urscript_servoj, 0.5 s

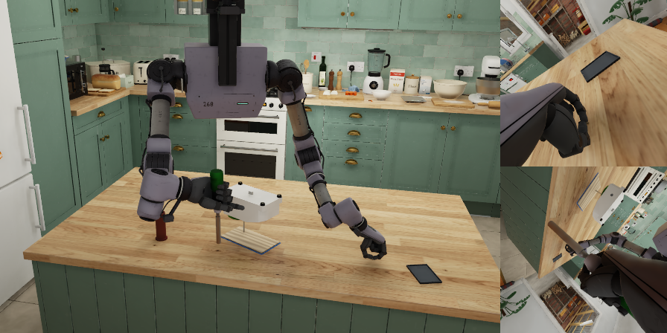R joints 38 3 58 -104 104 -9, 573 -21 374, 42 90 -13, -87 36 -32, 0, tips 33 78 94, 26 110 121, 5 38 67, -11 32 64, -25 27 65. L joints -13 18 80 -21 -70 101, 298 511 11, 0 0 -100, -1 -100 0, 0, tips 15 -41 108, 21 -52 109, 5 -44 67, -12 -41 59, -27 -39 54. Torso joints 576. Base. Camera 1739 -163 901, -93 14 -33, 14 99 1
servoj([0.6600, 0.0463, 1.0185, -1.8162, 1.8200, -0.1497]) # right
rq_move(255) # right
set_thumb([0.033, 0.078, 0.094]) # right
set_index([0.026, 0.110, 0.121]) # right
set_middle([0.005, 0.038, 0.067]) # right
set_ring([-0.011, 0.032, 0.064]) # right
set_little([-0.025, 0.027, 0.065]) # right
servoj([-0.2242, 0.3189, 1.3945, -0.3605, -1.2231, 1.7619]) # left
rq_move(255) # left
set_thumb([0.015, -0.041, 0.108]) # left
set_index([0.021, -0.052, 0.109]) # left
set_middle([0.005, -0.044, 0.067]) # left
set_ring([-0.012, -0.041, 0.059]) # left
set_little([-0.027, -0.039, 0.054]) # left
set_torso([0.576])
set_base([0.000, 0.000, 0.0000])

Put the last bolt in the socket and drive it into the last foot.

servoj([0.6624, 0.0463, 1.0190, -1.8196, 1.8219, -0.1444]) # right
set_index([0.026, 0.111, 0.121]) # right
set_middle([0.006, 0.045, 0.059]) # right
set_ring([-0.011, 0.042, 0.053]) # right
set_little([-0.026, 0.038, 0.045]) # right
servoj([-0.2121, 0.3102, 1.3534, -0.3730, -1.1940, 1.7712]) # left
set_thumb([0.017, -0.044, 0.107]) # left
set_index([0.021, -0.049, 0.107]) # left
